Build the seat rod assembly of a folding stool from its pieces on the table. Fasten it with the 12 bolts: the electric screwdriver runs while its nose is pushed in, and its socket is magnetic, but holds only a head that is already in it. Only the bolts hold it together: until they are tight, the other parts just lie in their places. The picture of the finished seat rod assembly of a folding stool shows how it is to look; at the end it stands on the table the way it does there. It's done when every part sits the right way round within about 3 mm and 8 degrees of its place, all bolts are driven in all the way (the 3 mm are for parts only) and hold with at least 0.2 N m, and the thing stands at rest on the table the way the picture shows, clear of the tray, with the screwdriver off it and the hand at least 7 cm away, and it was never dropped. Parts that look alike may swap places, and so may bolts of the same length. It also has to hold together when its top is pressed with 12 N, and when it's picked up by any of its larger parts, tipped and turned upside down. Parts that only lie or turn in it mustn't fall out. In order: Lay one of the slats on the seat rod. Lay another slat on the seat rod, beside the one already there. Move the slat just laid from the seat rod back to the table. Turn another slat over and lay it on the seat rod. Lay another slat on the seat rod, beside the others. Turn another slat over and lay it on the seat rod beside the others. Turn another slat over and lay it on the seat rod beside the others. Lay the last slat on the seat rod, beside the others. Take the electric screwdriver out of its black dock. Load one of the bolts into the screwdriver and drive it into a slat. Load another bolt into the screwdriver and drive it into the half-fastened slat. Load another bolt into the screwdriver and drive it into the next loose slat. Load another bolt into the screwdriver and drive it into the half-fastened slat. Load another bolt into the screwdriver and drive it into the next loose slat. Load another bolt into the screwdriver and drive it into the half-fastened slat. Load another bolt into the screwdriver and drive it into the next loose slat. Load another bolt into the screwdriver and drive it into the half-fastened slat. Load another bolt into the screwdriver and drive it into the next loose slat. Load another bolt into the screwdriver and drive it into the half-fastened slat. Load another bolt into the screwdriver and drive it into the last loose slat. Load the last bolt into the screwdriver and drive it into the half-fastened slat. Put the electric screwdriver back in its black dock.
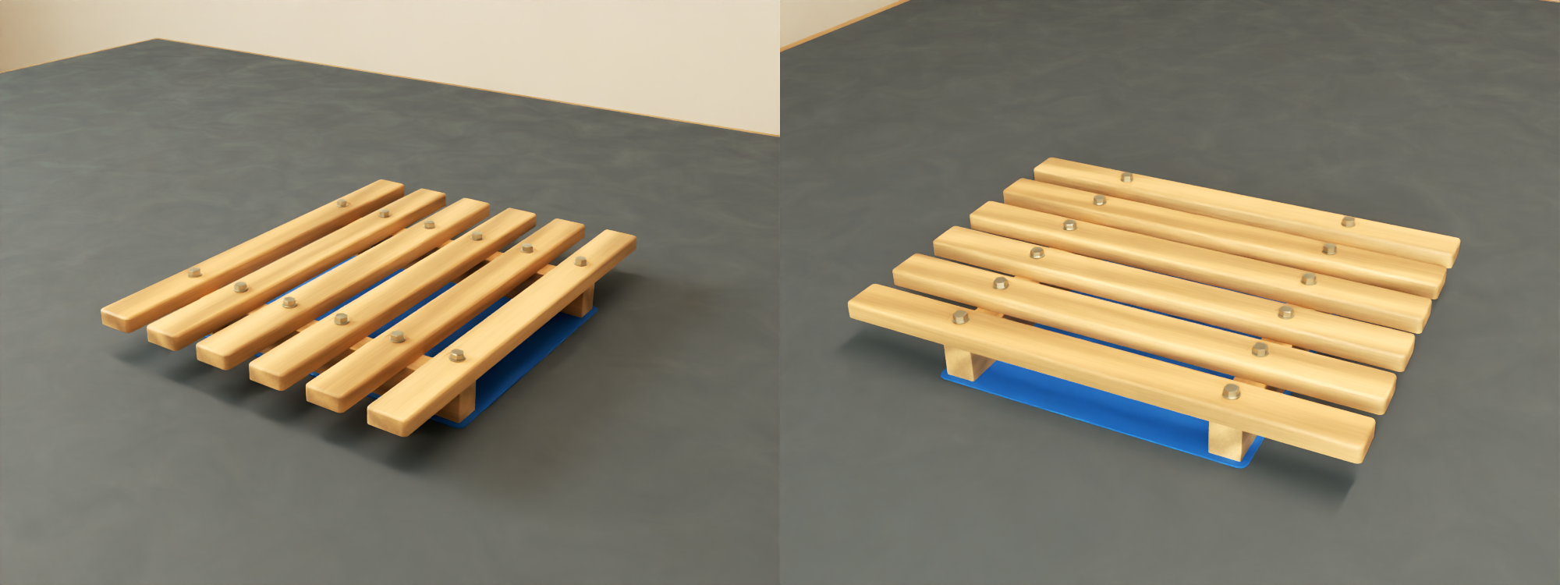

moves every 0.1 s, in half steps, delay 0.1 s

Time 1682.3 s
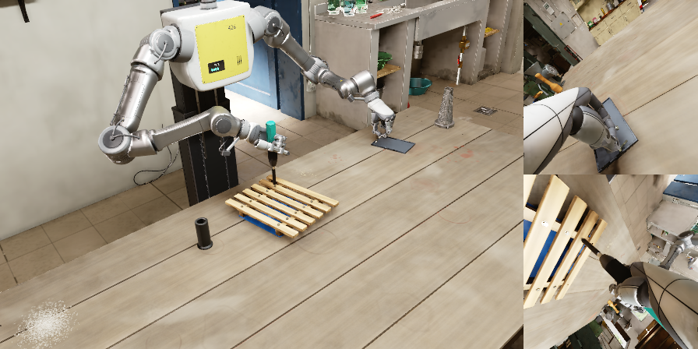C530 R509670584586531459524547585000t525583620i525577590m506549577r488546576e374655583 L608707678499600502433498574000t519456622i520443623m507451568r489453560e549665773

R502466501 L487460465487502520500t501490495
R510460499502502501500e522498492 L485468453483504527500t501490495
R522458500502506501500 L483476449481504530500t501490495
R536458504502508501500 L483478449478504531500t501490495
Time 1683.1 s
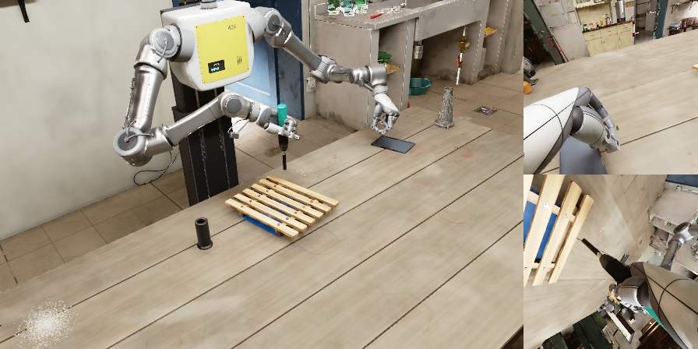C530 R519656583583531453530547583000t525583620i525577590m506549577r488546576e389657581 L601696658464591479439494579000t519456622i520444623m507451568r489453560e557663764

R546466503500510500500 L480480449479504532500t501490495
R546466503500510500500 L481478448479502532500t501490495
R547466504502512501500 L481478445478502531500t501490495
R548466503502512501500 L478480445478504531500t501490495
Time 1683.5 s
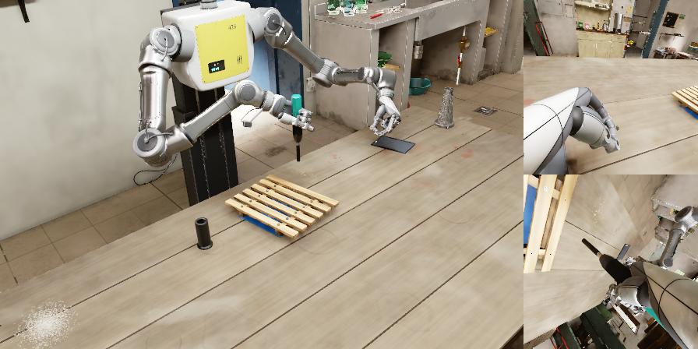C530 R530649583579531446537547580000t525583620i525577590m506549577r488546576e404657580 L596692646443575467442492581000t519456622i520443623m507451568r489453560e559665756

R548466503500510500500 L478480445479504529500t501490495
R547466501500510500500 L480478447479504529500t501490495
R543466499502512501500e569492507 L479482448478504531500t501490495
R543464499502512501500 L479484448478502531500t501490495
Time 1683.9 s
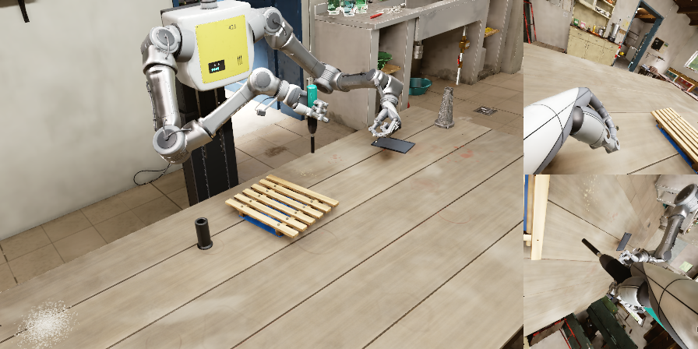C530 R541643583574531440543547577000t525583620i525577590m506549577r488546576e419656580 L591688633426554459447493584000t519456622i520443623m507451568r489453560e559669745

R548464500500510500500 L478486445481502530500t501490495
R549462501500510500500 L478486445481504530500t501490495
R547462501500510500500 L477484443479504529500t501490495
R547464501500510500500 L477484443479502529500t501490495
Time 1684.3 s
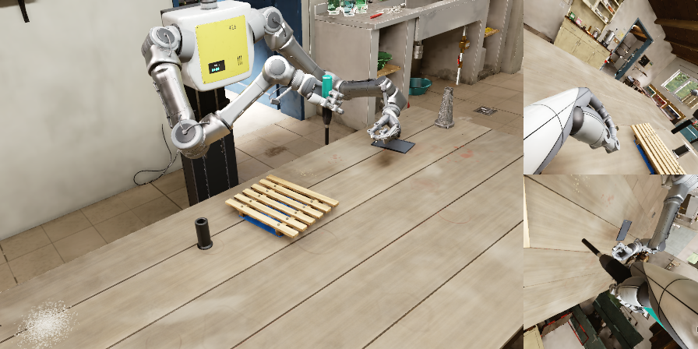C530 R551636582569531435549547574000t525583620i525577590m506549577r488546576e434652582 L586685622417531455450494587000t519456622i520444623m507451568r489453560e557673733

R549470501502510501500 L476484444479502529500t501490495
R551476502503508499500 L475484446479504529500t501490495
R551482502501506498500 L475484443481504530500t501490495
R549488501 L475482446481504530500t501490495
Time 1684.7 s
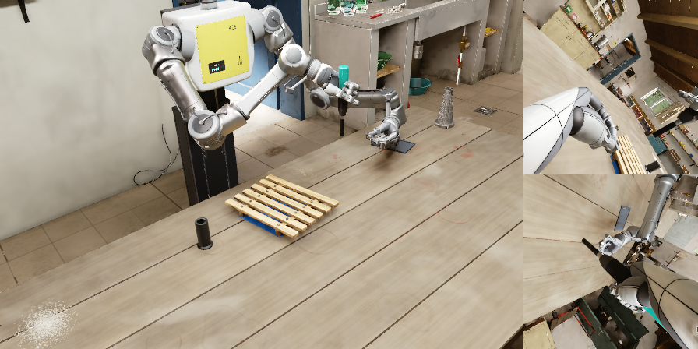C530 R564630582563531429555547569000t525583620i525577590m506549577r488546576e447646584 L580680607411501455455498589000t519456622i520444623m507451568r489453560e553675719

R545492500500502500500 L475482450482502529500t501490495
R544496502 L478486460486502522500t501490495
R545500500e528470501 L485490471490500515500t501490495
R540502500e519460489 L491494485495500508500t501490495
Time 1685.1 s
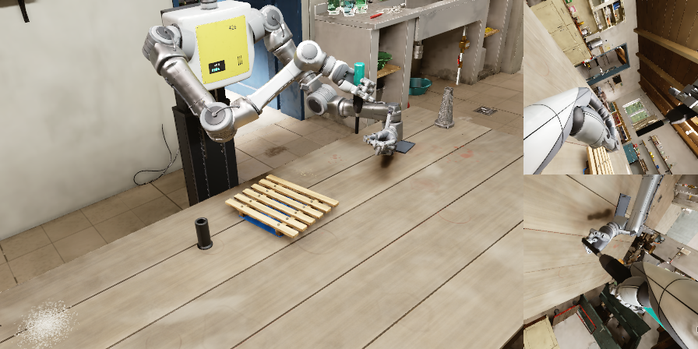C530 R575628582561531427556547568000t525583620i525577590m506549577r488546576e456642587 L575676596412476459457500590000t519456622i520444623m507451568r489453560e549676706

R532504499e511458483 Lt501490495
R517506499 Lt501490495
R504508500 Lt501490495
R496506502 Lt501490495
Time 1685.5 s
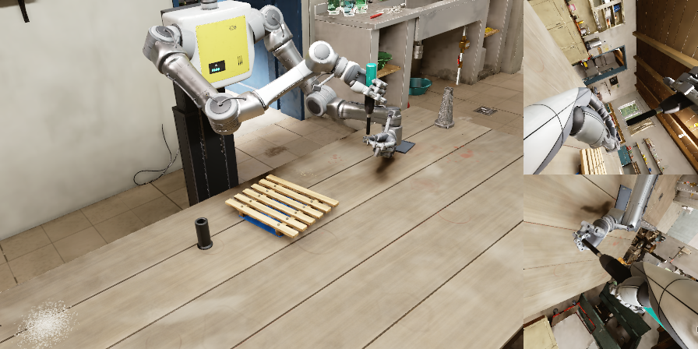C530 R583630582561530427557547567000t525583620i525577590m506549577r488546576e460634585 L575676594413472459457501590000t519456622i520444623m507451568r489453560e548676703

Lt501490495
Lt501490495
Lt501490495
Lt501490495
Lt501490495
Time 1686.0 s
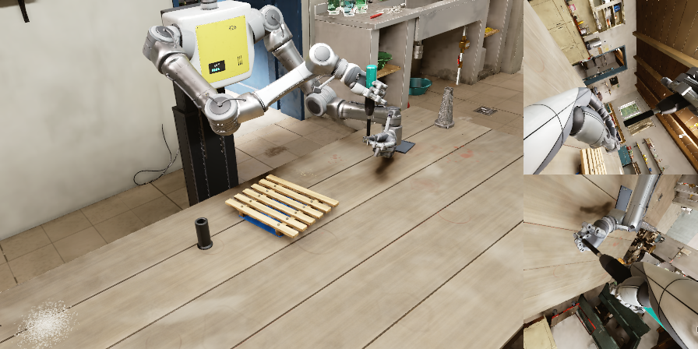C530 R583631582562531428556547568000t525583620i525577590m506549577r488546576e460635585 L575676594413472459457501590000t519456622i520444623m507451568r489453560e548676703

Lt501490495
Lt501490495
Lt501490495
Lt501490495
Lt501490495
Lt501490495
Lt501490495
Lt501490494
Lt501490494
Lt501490494
Lt501490495
Lt501490495
Lt501489495
Lt501489495
Lt501490495
Lt501490494
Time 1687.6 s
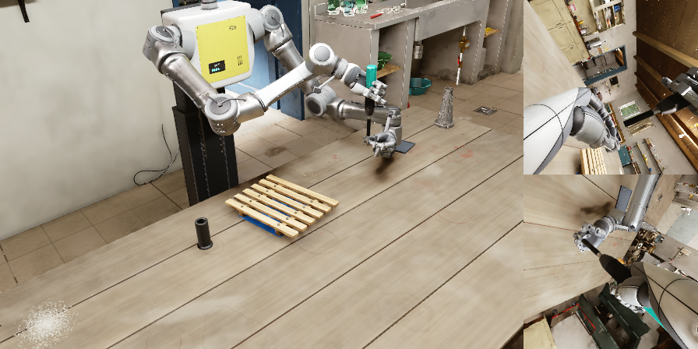C530 R583631582562531428556547568000t525583620i525577590m506549577r488546576e460635585 L575676594413472459457501590000t519456622i520443623m507451568r489453560e548676703

Lt501490494
Lt501490494
Lt501490495
Lt501490495
Lt501490495
Lt501490494
Lt501490494
Lt501490494
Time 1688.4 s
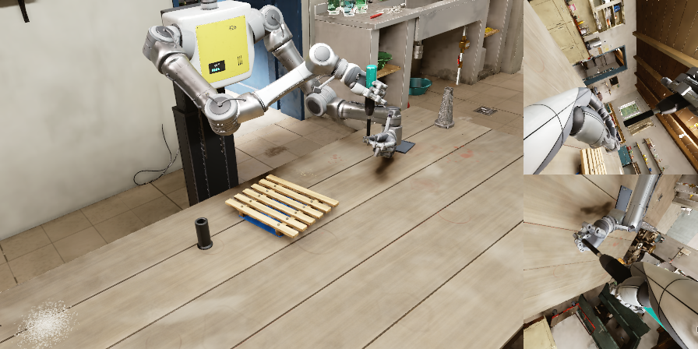C530 R583631582562531428556547568000t525583620i525577590m506549577r488546576e460635585 L575676594413472459457501590000t519456622i520443623m507451568r489453560e548676703

Lt501490495i500504499
Lt501490495
Lt501490495
hold
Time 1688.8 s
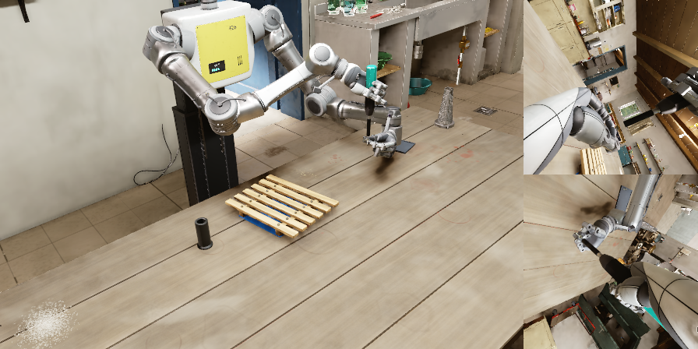C530 R583631582562531428556547568000t525583620i525577590m506549577r488546576e460635585 L575676594413472459457501590000t519456622i520443623m507451568r489453560e548676703

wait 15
Lt501489494
Lt501489494
Lt501489494
Lt501490494
Lt501490494
Lt501490494
Lt501490495
Lt501490495
Lt501489495
Lt501489494
Lt501489494
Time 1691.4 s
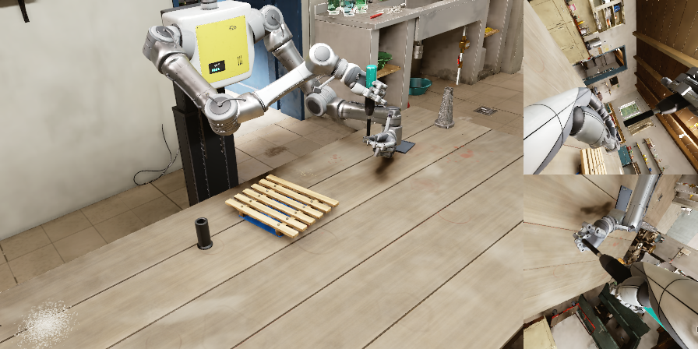C530 R583631582562531428556547568000t525583620i525577590m506549577r488546576e460635585 L575676594413472459457501590000t519456622i520443623m507451568r489453560e548676703

Lt501490494
Lt501490494
Lt501490494
Lt501490494
Lt501490494
Lt501490494
Lt501490494
Lt501490494
Lt501490494
Lt501490494
Lt501490494
Lt501490495
Lt501490495
Lt501490494
Lt501489494
Lt501489494
Lt501490494
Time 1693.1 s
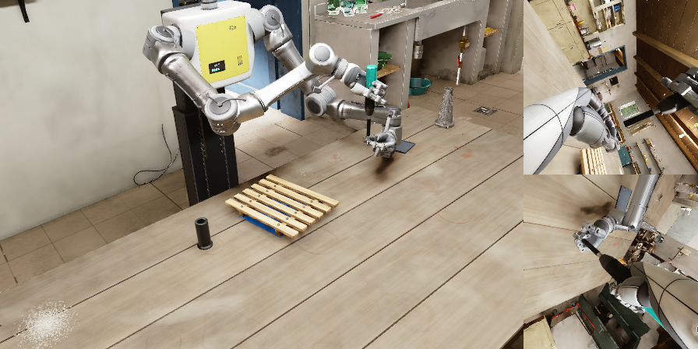C530 R583631582562531428556547568000t525583620i525577590m506549577r488546576e460635585 L575676594413472459457501590000t519456622i520443623m507451568r489453560e548676703

Lt501490494
Lt501490494
Lt501490494
Lt501490495
R497500501503496499500 Lt501490495
R498504503503490499500 Lt501490494
R496506502503488499500 Lt501489494
R496504500503490499500 Lt501489494
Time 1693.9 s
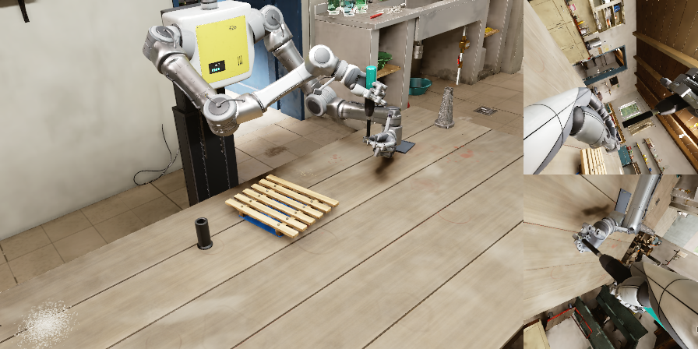C530 R584632582565531431553546571000t525583620i525577590m506549577r488546576e459635585 L575676594413472459457501590000t519456622i520443623m507451568r489453560e548676703

R497504498500490500500 Lt501490494
R500504500500490500500 Lt501490494
R499504502502492501500 Lt501490494
R497502501 Lt501490494
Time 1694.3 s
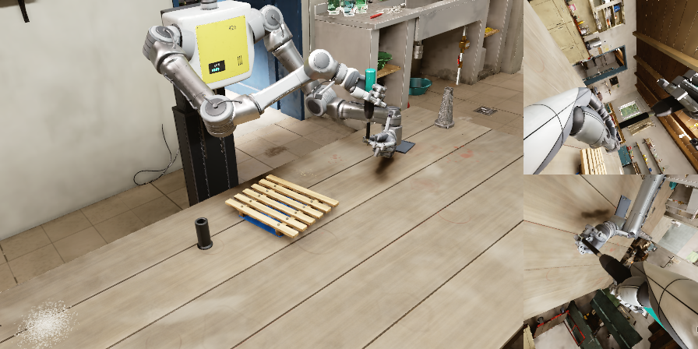C530 R584634582570530435548546574000t525583620i525577590m506549577r488546576e456635583 L575676594413472459457501590000t519456622i520443623m507451568r489453560e548676703

R497500501 Lt501490495
R499500502 Lt501490495
R500498504 Lt501489494
R500498504 Lt501489494
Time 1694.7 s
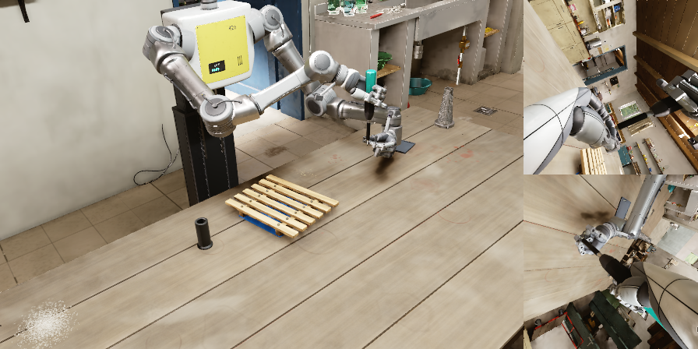C530 R585635582571531436547546575000t525583620i525577590m506549577r488546576e456635583 L575676594413472459457501590000t519456622i520443623m507451568r489453560e548676703

R498496506 Lt501490495i501505498
R496496507 Lt500494498i502510494
R492496505 Lt500494498
R497496501 Lt500494498i502509495
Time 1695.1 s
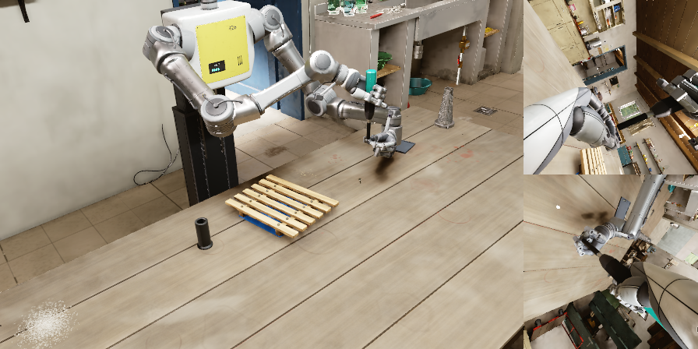C530 R585635583571531436547546575000t525583620i525577590m506549577r488546576e457635583 L575676594413472459457501590000t519453621i520444623m507451568r489453560e548676703

Lt500493498
Lt500493498
Lt500493498i501508496
Lt500493497
